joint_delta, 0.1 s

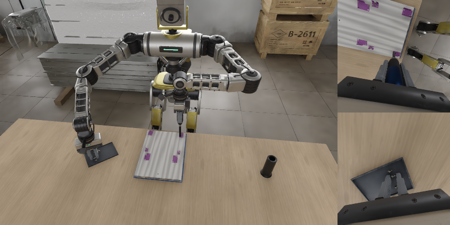R joints 68 40 -83 62 -101 75 -8, 539 -317 775, 0 0 -100, 49 -87 0, 16. L joints 81 32 -86 117 -97 93 -3, 355 79 908, 0 0 -100, -100 -4 0, 31. Torso joints 392. Base. Camera 1140 176 1590, -76 -15 -63, -17 99 -3

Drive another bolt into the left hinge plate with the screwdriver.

R499499500498500499499496 L500502501498500499496470 B500500500
